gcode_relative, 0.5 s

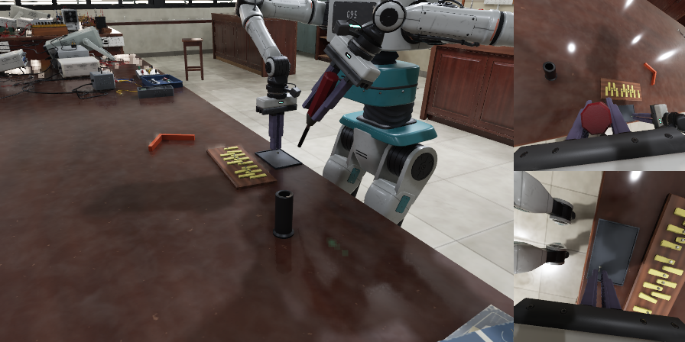R 370 -62 29, 1 -1 -100, 100 7 1, 9. L 448 264 238, 38 -42 -83, 7 -88 47, 33. Base. Camera 973 1037 489, -40 -82 -40, -90 44 0

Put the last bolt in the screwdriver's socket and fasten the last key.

T1 G91 G1 X-1.5 Y0.8 Z-13.8 A0.0 B0.1 C-5.7 S9.4
T2 G91 G1 X0.0 Y0.0 Z0.0 A0.0 B0.0 C0.0 S0.0
